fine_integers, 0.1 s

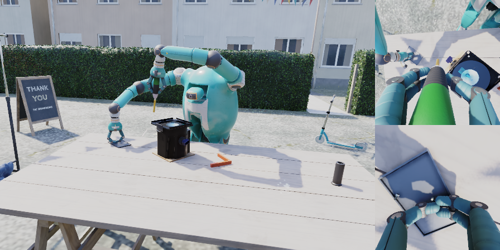R 544 -338 7, 0 0 -100, 86 -51 0, 0, tips 0 -5 128, 12 5 129, -12 4 130. L 429 -71 375, -7 -23 -97, -45 88 -18, 26, tips 0 22 145, 12 -22 146, -12 -21 146. Base. Camera 1506 1073 587, -74 -62 -26, -64 76 3
54366,-33844,674,27331,15474,-14,0,0,-509,12835,1151,510,12938,-1152,429,12958,42949,-7149,37477,6819,-29261,3192,2614,0,2182,14453,1152,-2202,14585,-1151,-2082,14583,0,0,0

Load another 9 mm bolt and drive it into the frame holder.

54364,-33843,749,27333,15471,-13,27,0,-384,12755,1151,425,12890,-1151,295,12895,42933,-7122,37575,6819,-29261,3196,1137,0,153,13632,1152,-590,14061,-1152,-589,14012,-8,14,1
